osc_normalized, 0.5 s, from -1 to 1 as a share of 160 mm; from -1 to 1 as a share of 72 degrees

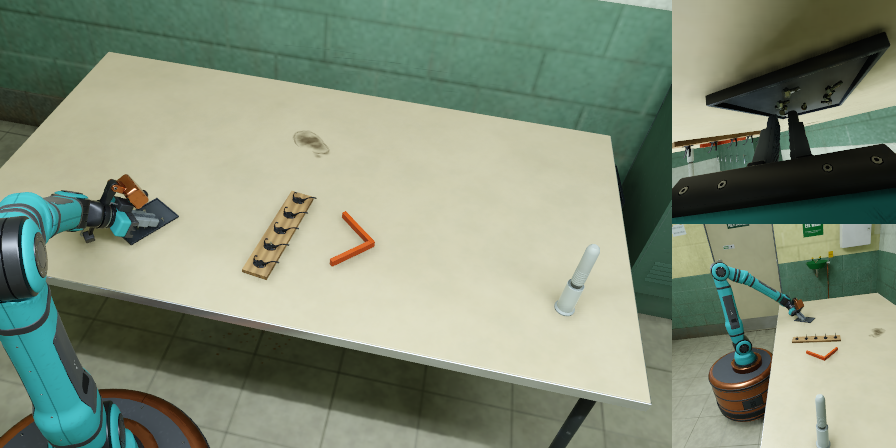R 510 271 22, 78 -23 -58, 29 96 1, 12. Base. Camera -185 -754 1199, 59 39 -71, 59 -80 5

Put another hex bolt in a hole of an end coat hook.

[-0.002, -0.002, -0.009, 0.000, 0.000, 0.000, 0.83, 0.000, 0.000, 0.000]
